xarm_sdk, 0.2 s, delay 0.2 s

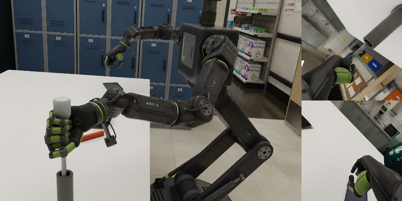R 401 -333 143, 0 0 -100, 100 0 0, 0, tips 17 36 106, 19 58 108, 6 43 74, -10 40 66, -21 39 60. L 610 700 206, 16 98 -6, -97 17 16, 0, tips 35 -64 103, 20 -38 68, 6 -36 68, -9 -31 65, -21 -29 63. Base. Camera 553 1269 507, -22 -92 -31, -98 21 7
right.set_servo_cartesian([400.7, -332.7, 143.4, -179.9, -0.2, 90.3])
right.set_gripper_position(2)
right.move_thumb(17.5, 35.6, 106.1)
right.move_index(18.6, 58.3, 108.0)
right.move_middle(6.3, 43.4, 73.9)
right.move_ring(-10.0, 40.4, 66.2)
right.move_little(-21.1, 38.8, 59.6)
left.set_servo_cartesian([610.4, 700.2, 206.5, 109.5, 80.5, -170.2])
left.set_gripper_position(0)
left.move_thumb(35.0, -63.7, 102.6)
left.move_index(19.9, -37.5, 68.1)
left.move_middle(5.9, -36.2, 68.4)
left.move_ring(-9.5, -31.4, 64.8)
left.move_little(-21.4, -29.5, 63.1)
base.move(0.0, 0.0, 0.0)

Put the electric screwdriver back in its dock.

right.set_servo_cartesian([400.8, -332.9, 143.3, -179.9, -0.3, 90.3])
right.set_gripper_position(0)
right.move_thumb(17.6, 35.4, 106.1)
right.move_index(18.6, 58.4, 107.9)
right.move_middle(6.3, 43.4, 73.7)
right.move_ring(-10.0, 40.4, 66.3)
right.move_little(-21.0, 38.8, 59.6)
left.set_servo_cartesian([609.8, 699.2, 165.9, 111.3, 80.4, -168.4])
left.move_thumb(34.5, -64.5, 102.2)
left.move_index(20.3, -44.5, 58.0)
left.move_middle(6.3, -46.0, 58.2)
left.move_ring(-11.0, -42.4, 51.7)
left.move_little(-21.6, -40.5, 47.4)
base.move(-0.1, 0.1, 0.0)
